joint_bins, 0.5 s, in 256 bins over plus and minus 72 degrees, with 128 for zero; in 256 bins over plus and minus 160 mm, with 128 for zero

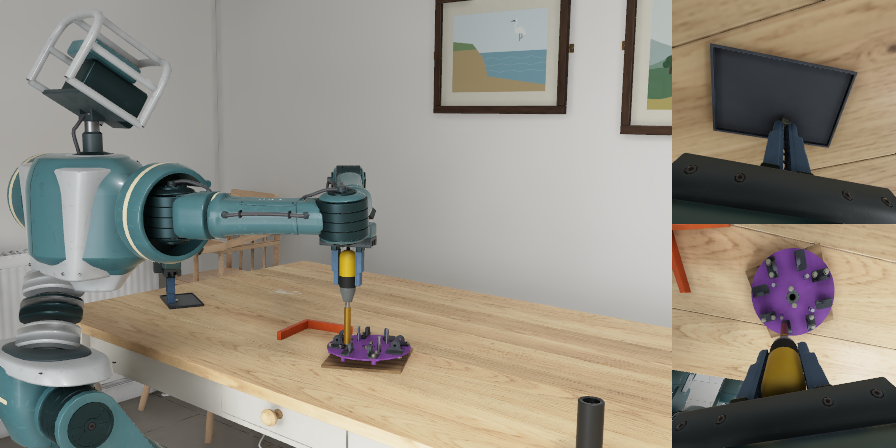R joints 91 64 -84 108 -87 96 20, 432 -303 186, 1 1 -100, 41 -91 -1, 36. L joints 39 51 -34 80 59 -95 165, 488 414 15, 0 0 -100, -46 -89 0, 4. Torso joints 339. Base. Camera -783 -1405 543, 72 68 -14, 68 -73 0

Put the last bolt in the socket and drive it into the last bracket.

127 128 128 128 127 127 128 0 128 128 128 128 128 128 128 1 128 128 128 128
